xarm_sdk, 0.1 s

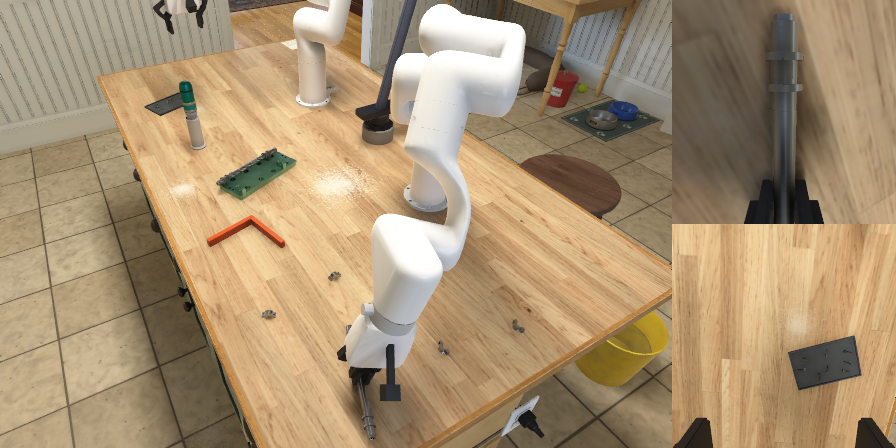R 422 -499 270, -1 0 -100, 100 9 -1, 89. L 499 702 30, 25 -9 -96, 90 -35 26, 14. Camera 769 1074 771, -38 -65 -66, -87 50 0
right.set_servo_cartesian([422.1, -499.4, 270.3, -179.7, -0.1, 95.1])
right.set_gripper_position(850)
left.set_servo_cartesian([499.1, 701.8, 29.9, 164.7, -0.4, 68.8])
left.set_gripper_position(135)

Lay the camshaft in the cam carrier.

right.set_servo_cartesian([422.0, -499.5, 270.3, -179.7, -0.1, 95.1])
left.set_servo_cartesian([499.1, 701.8, 32.9, 164.7, -0.3, 68.7])
left.set_gripper_position(0)
